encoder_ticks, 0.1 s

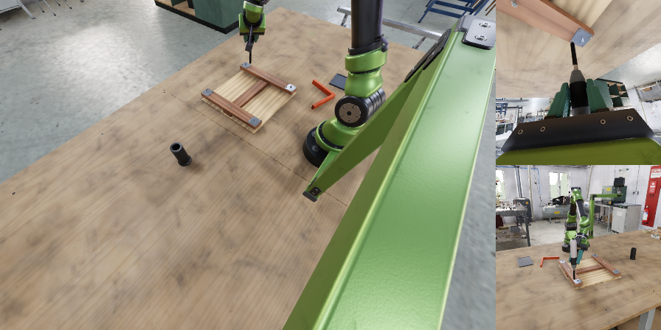R joints 12 26 -1 102 -65 33 75, 508 -203 156, 44 -51 -74, 76 65 0, 32. Camera 19 449 527, 29 -37 -88, -79 -61 0
2186,2341,2041,3206,1303,2423,2897,32

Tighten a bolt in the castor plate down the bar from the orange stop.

2182,2343,2037,3208,1296,2419,2908,22
